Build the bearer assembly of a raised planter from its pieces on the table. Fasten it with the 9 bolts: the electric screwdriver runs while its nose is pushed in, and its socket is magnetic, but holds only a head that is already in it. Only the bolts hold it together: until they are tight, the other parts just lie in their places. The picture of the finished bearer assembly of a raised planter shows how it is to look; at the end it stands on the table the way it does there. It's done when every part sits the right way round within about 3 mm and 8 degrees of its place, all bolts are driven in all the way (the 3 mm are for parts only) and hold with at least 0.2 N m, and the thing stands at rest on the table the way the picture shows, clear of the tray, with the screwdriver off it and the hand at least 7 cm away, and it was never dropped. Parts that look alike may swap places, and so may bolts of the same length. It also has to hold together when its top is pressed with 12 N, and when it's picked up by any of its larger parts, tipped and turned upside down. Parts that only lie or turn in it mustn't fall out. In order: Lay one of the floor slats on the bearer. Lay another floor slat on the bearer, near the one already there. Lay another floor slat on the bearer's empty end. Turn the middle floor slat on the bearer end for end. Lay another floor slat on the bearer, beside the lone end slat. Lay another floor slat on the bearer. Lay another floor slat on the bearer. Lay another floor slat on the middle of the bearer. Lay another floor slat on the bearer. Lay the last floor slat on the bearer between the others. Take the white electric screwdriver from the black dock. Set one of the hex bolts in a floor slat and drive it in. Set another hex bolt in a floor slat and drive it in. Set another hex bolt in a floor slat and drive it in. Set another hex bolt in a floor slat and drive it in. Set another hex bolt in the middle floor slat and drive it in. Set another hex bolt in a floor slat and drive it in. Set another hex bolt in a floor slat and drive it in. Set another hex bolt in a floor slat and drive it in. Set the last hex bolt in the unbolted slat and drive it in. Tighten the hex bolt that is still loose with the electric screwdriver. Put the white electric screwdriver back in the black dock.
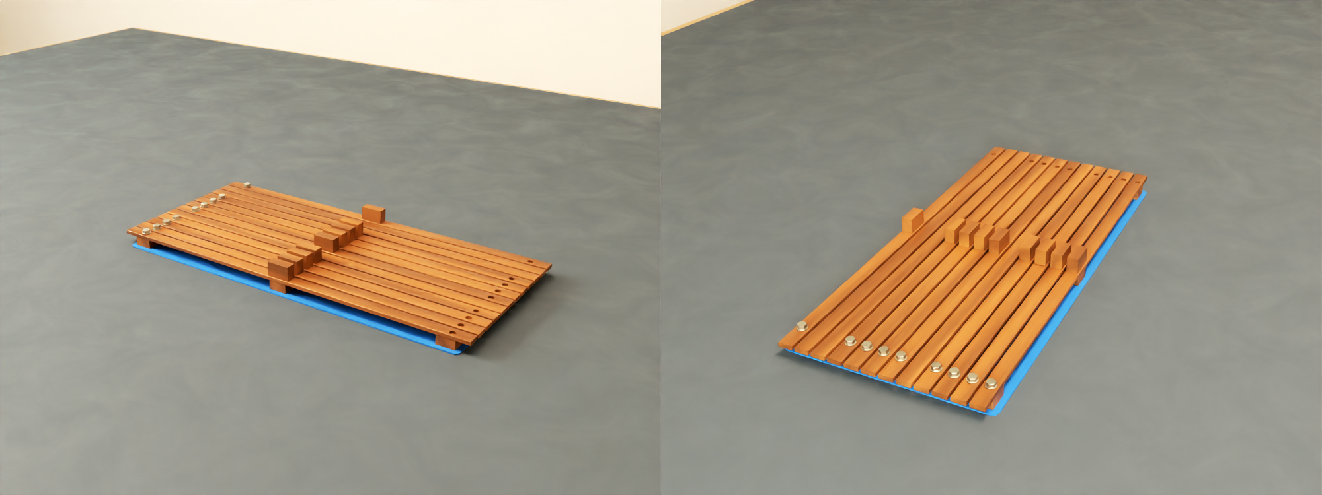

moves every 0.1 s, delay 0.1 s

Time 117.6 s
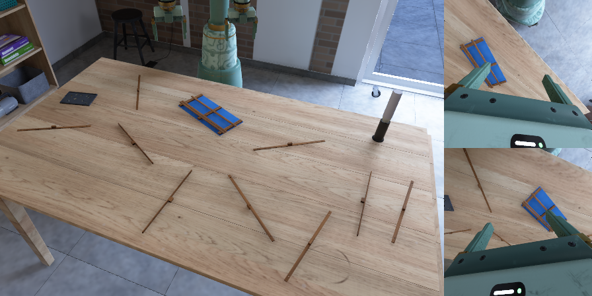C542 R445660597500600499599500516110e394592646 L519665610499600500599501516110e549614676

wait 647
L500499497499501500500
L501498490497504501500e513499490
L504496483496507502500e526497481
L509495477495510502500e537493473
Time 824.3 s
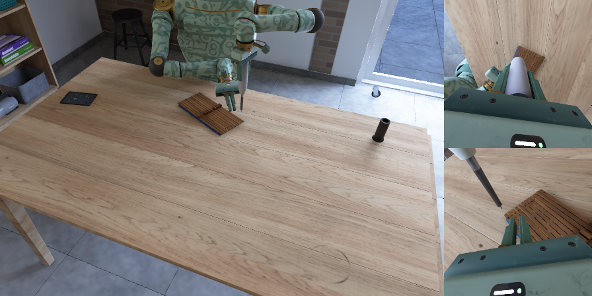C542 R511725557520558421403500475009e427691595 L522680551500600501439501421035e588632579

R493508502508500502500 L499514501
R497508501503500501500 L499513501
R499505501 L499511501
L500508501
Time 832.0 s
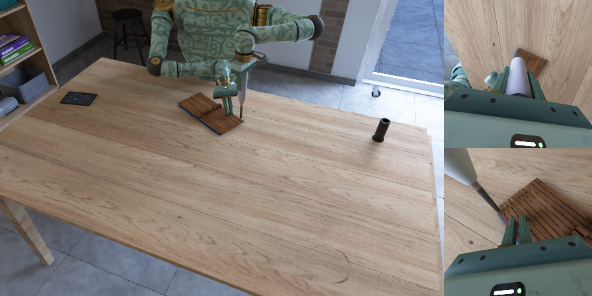C542 R509730557519564425403500475009e426691595 L522690551500600501439501421035e588638578

hold
L500500501
L500500501
L500500501
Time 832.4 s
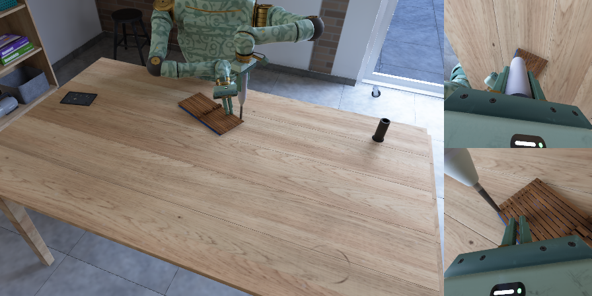C542 R509730557519564425403500475009e426691595 L522691551500600501439501421035e588638577

L500500501
L500501501
L500498501
hold
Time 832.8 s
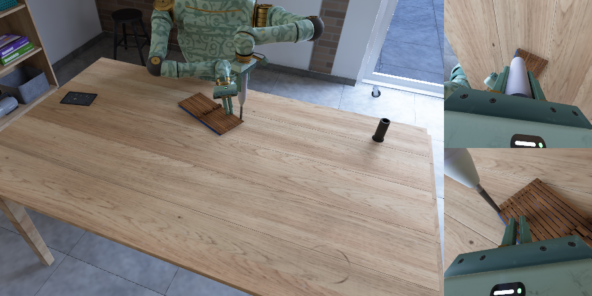C542 R509729557519564425403500475009e426691595 L522691551501600501439501421035e588638577

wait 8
L500499500
hold
L500500501
L500501501
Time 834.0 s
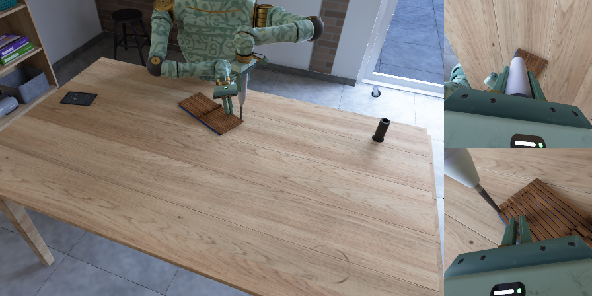C542 R509729557519564425403500475009e426691595 L522691551500600501439501421035e588638577

hold
hold
L500501501
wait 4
L500502501
hold
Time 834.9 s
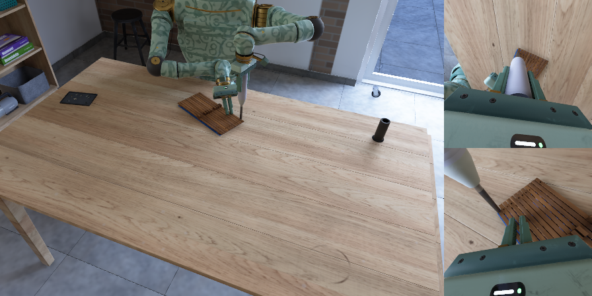C542 R509729557519564425403500475009e426691595 L522691551500600501439501421035e588639577

hold
hold
hold
hold
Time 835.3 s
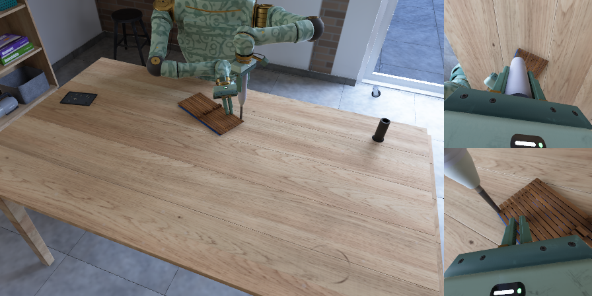C542 R509729557519564425403500475009e426691595 L522691551501600501439501421035e588639577

L500502500
hold
hold
hold
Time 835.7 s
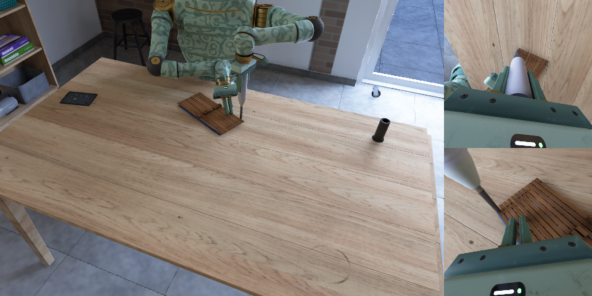C542 R509729557519564425403500475009e426691595 L522691551501600501439501421035e588639577

hold
L500502500
hold
hold
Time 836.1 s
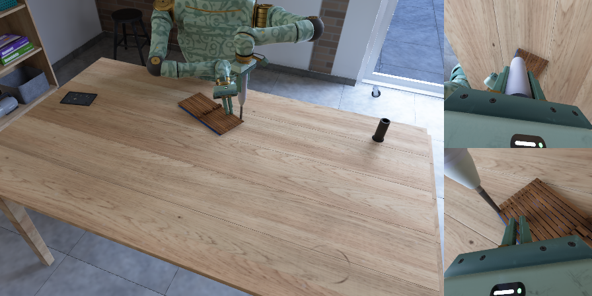C542 R509729557519564425403500475009e426691595 L522691551501600501439501421035e588639577

hold
L500503501
hold
hold
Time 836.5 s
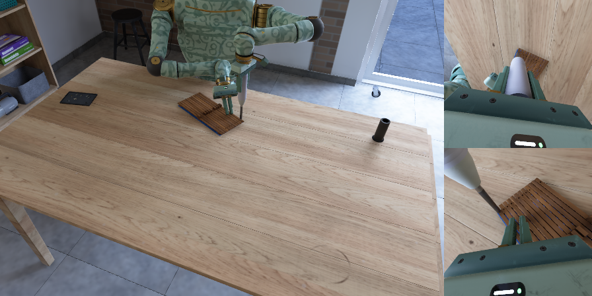C542 R509729557519564425403500475009e426691595 L522692551501600501439501421035e588639577

hold
L500503500
hold
hold
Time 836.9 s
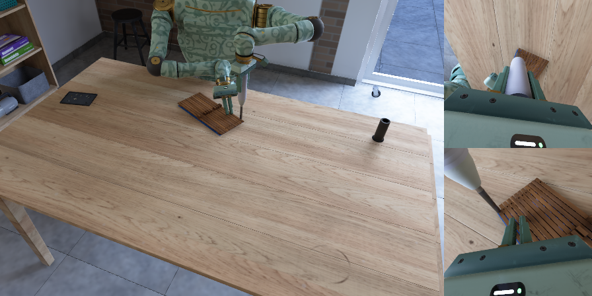C542 R509729557519564425403500475009e426691595 L522692551501600501439501421035e588639577

hold
hold
hold
L500503500
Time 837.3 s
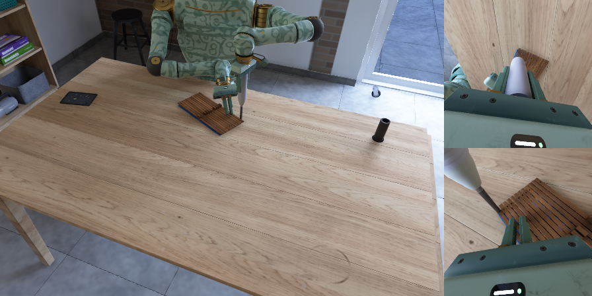C542 R509729557519564425403500475009e426691595 L522692551501600501439501421035e588639577

hold
hold
hold
hold
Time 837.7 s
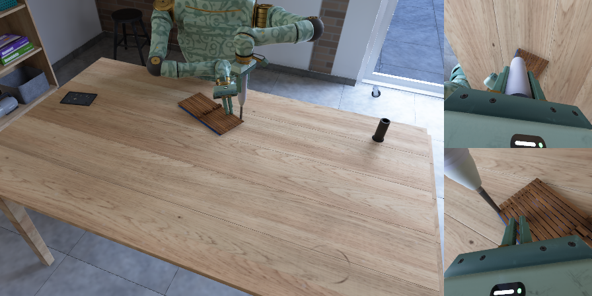C542 R509729557519564425403500475009e426691595 L522692551501600501439501421035e588639577

L500504500
hold
L500499500
hold
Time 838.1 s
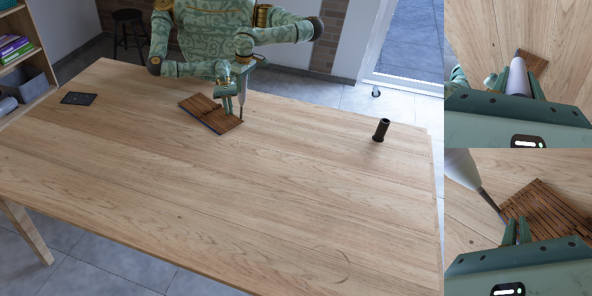C542 R509729557519564425403500475009e426691595 L522692551501600501439501421035e588639577

hold
hold
hold
hold
